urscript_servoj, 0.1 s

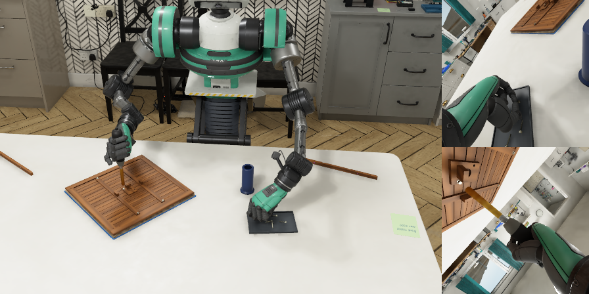R joints 12 40 -15 115 -18 -38 -37, 603 -320 179, 75 -65 -4, 64 75 -14, 0, tips 35 65 102, 20 37 69, 5 35 70, -8 30 66, -21 29 65. L joints 57 17 -24 44 64 -69 -63, 652 178 4, 2 -4 -100, -49 87 -5, 0, tips 18 -38 105, 20 -51 107, 7 -45 64, -10 -41 57, -21 -41 52. Torso joints 232. Base. Camera 1854 163 1027, -84 -8 -53, -9 100 0
servoj([0.2077, 0.7050, -0.2650, 2.0075, -0.3216, -0.6555, -0.6450]) # right
rq_move(255) # right
set_thumb([0.035, 0.065, 0.102]) # right
set_index([0.020, 0.037, 0.069]) # right
set_middle([0.005, 0.035, 0.070]) # right
set_ring([-0.008, 0.030, 0.066]) # right
set_little([-0.021, 0.029, 0.065]) # right
servoj([0.9990, 0.2930, -0.4261, 0.7763, 1.1194, -1.1981, -1.1067]) # left
rq_move(255) # left
set_thumb([0.018, -0.038, 0.105]) # left
set_index([0.020, -0.051, 0.107]) # left
set_middle([0.007, -0.045, 0.064]) # left
set_ring([-0.010, -0.041, 0.057]) # left
set_little([-0.021, -0.041, 0.052]) # left
set_torso([0.232])
set_base([0.000, 0.000, 0.0000])

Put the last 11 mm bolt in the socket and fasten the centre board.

servoj([0.2097, 0.7083, -0.2658, 2.0101, -0.3122, -0.6610, -0.6463]) # right
set_thumb([0.034, 0.070, 0.099]) # right
set_index([0.020, 0.043, 0.055]) # right
set_middle([0.006, 0.043, 0.056]) # right
set_ring([-0.009, 0.041, 0.053]) # right
set_little([-0.023, 0.041, 0.048]) # right
servoj([0.9989, 0.3018, -0.4251, 0.8066, 1.1171, -1.2144, -1.0837]) # left
set_thumb([0.018, -0.042, 0.104]) # left
set_index([0.020, -0.047, 0.105]) # left
set_middle([0.007, -0.045, 0.063]) # left
set_ring([-0.011, -0.043, 0.056]) # left
set_base([0.000, 0.000, -0.0001])
